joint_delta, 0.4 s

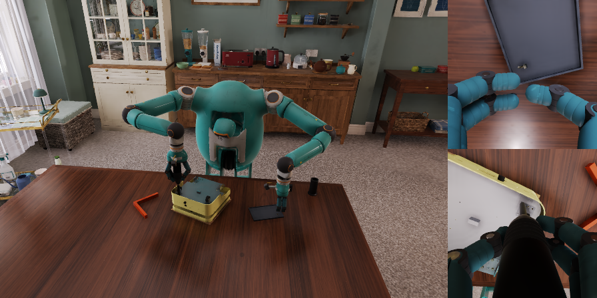R joints 77 61 -64 108 -93 91 -32, 433 -198 186, 0 -2 -100, 8 -100 1, 21, tips 0 -19 145, 12 22 146, -12 16 146. L joints 55 62 -60 102 73 -80 48, 428 275 47, 0 0 -100, -100 4 0, 5, tips 0 12 129, 12 -11 131, -12 -11 130. Torso joints 486. Base. Camera 1551 108 922, -89 -8 -46, -9 100 1

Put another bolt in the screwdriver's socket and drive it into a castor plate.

R496499498499499498498485t500530484i500471485m500480491 L501500500500500499500499t500500500i500500500m500500500 B500500500
